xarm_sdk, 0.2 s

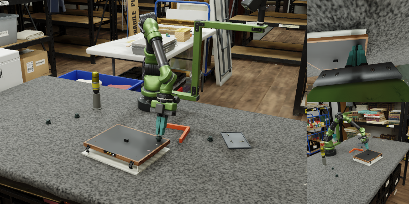R 414 234 83, 31 1 -95, 0 100 1, 6. Camera 1615 794 731, -84 -41 -36, -44 90 1
arm.set_servo_cartesian([413.5, 233.6, 82.6, 179.3, 18.1, 179.8])
arm.set_gripper_position(55)

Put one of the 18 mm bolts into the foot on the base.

arm.set_servo_cartesian([412.7, 233.1, 80.6, 179.3, 18.1, 179.8])
arm.set_gripper_position(3)
